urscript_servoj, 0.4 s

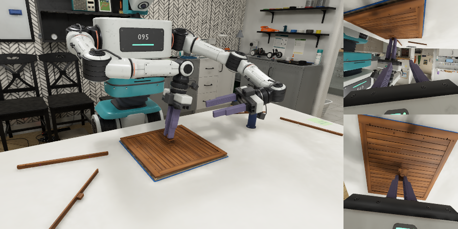R joints 78 5 -91 91 -103 100 -6, 395 -5 67, 1 -20 -98, 100 3 0, 17. L joints 69 39 -81 55 -23 90 -91, 491 120 183, -32 -92 -21, 94 -28 -20, 61. Torso joints 333. Base. Camera 1107 -431 457, -80 49 -35, 51 86 3
servoj([1.3644, 0.0922, -1.5876, 1.5915, -1.7978, 1.7454, -0.0969]) # right
rq_move(222) # right
servoj([1.2034, 0.6804, -1.4176, 0.9636, -0.4071, 1.5692, -1.5955]) # left
rq_move(133) # left
set_torso([0.333])
set_base([0.000, 0.000, 0.0000])

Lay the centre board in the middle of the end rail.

servoj([1.3368, 0.0874, -1.6099, 1.5710, -1.8229, 1.7187, -0.0880]) # right
rq_move(255) # right
servoj([1.2076, 0.6784, -1.4115, 0.9333, -0.4099, 1.5708, -1.5980]) # left
